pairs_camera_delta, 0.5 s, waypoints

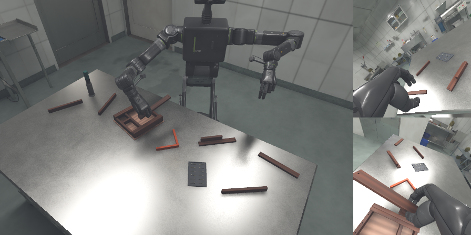R -172 -29 1336, 8 51 86, 66 62 -43, 22, tips 15 29 124, 23 66 125, 6 66 125, -10 43 56, -22 42 51. L 458 -121 1286, -9 90 42, 26 -39 88, 36, tips 15 -22 125, 24 -72 125, 7 -73 125, -10 -40 66, -21 -39 60. Base. Camera 1059, 1 -73 -68

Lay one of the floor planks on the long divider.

R: position x=-81 y=+17 z=+44 rotation rx=-0.1 ry=-5.4 rz=+0.3 grip=-15 thumb thumb_x=+3 thumb_y=+29 thumb_z=-12 index index_x=-2 index_y=-16 index_z=-5 middle middle_x=+0 middle_y=-13 middle_z=-6 ring ring_x=+0 ring_y=+0 ring_z=+0 little little_x=+1 little_y=+0 little_z=+0 | L: position x=+0 y=+0 z=+0 thumb thumb_x=+0 thumb_y=+0 thumb_z=+0 index index_x=+0 index_y=+0 index_z=+0 ring ring_x=+0 ring_y=-1 ring_z=-1 little little_x=+0 little_y=+0 little_z=+0 | base forward=+0 left=+0 turn_left=+0.0
